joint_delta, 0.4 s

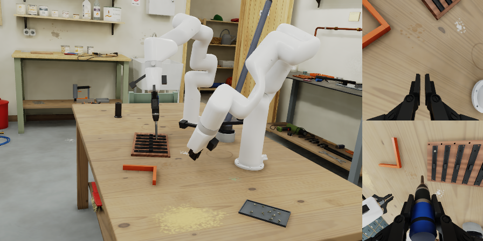R joints 84 17 -42 103 30 55 47, 436 120 233, 0 30 -95, -31 -91 -28, 31. L joints 37 -22 -68 152 10 51 -91, 351 391 99, 1 -53 -85, -84 -46 28, 8. Camera 873 1490 560, -37 -89 -27, -93 36 7

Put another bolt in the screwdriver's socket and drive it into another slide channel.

R415616512363411639350469 L338556582489478513820501
